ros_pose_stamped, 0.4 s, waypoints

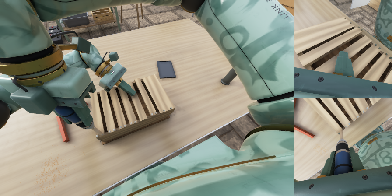R 342 76 230, -18 10 -98, -49 -87 0, 32. L 460 -79 96, -63 -53 -57, -64 77 0, 0. Base. Head -24 57. Camera 193 -28 460, 50 -22 -84, -41 -91 0
right_pose: {position: {x: 0.3416, y: 0.0763, z: 0.2300}, orientation: {x: -0.962, y: 0.254, z: 0.098, w: 0.027}}
right_gripper: {position: 0.0319}
left_pose: {position: {x: 0.4603, y: -0.0787, z: 0.0962}, orientation: {x: 0.302, y: -0.832, z: 0.158, w: 0.438}}
left_gripper: {position: 0.0000}
base: {forward: 0.0000, left: 0.0000, turn_left: 0.000}
head: {pan: -0.418, tilt: 0.993}

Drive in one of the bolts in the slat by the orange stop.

right_pose: {position: {x: 0.3431, y: 0.0758, z: 0.2286}, orientation: {x: -0.962, y: 0.255, z: 0.098, w: 0.027}}
right_gripper: {position: 0.0219}
left_pose: {position: {x: 0.4606, y: -0.0786, z: 0.0908}, orientation: {x: 0.304, y: -0.834, z: 0.155, w: 0.433}}
left_gripper: {position: 0.0002}
base: {forward: 0.0000, left: -0.0001, turn_left: 0.000}
head: {pan: -0.417, tilt: 0.993}
